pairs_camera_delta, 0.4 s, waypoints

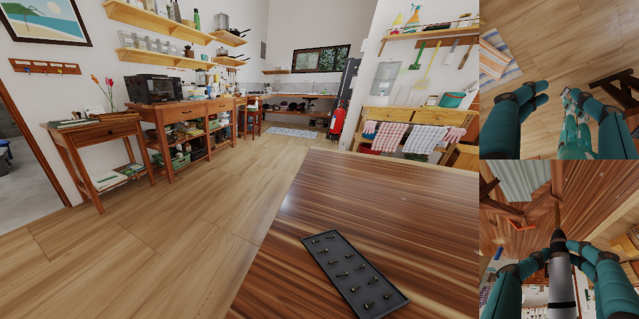R 827 -72 82, 56 76 32, 6 -43 90, 20, tips 0 -20 145, 12 18 146, -12 18 146. L -524 -71 208, 0 91 42, 83 -24 50, 33, tips 0 26 146, 12 -24 147, -12 -24 146. Base. Head 0 25. Camera 315, 0 -91 -42

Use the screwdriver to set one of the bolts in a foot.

R: position x=-1 y=+8 z=+3 rotation rx=+0.0 ry=-0.1 rz=-0.1 grip=-15 thumb thumb_x=+0 thumb_y=+25 thumb_z=-12 index index_x=+0 index_y=-22 index_z=-10 middle middle_x=+0 middle_y=-21 middle_z=-9 | L: position x=+0 y=+0 z=+0 grip=-1 thumb thumb_x=+0 thumb_y=+0 thumb_z=+0 index index_x=+0 index_y=+0 index_z=+0 middle middle_x=+0 middle_y=+0 middle_z=+0 | head pan=-0.1 tilt=+0.0
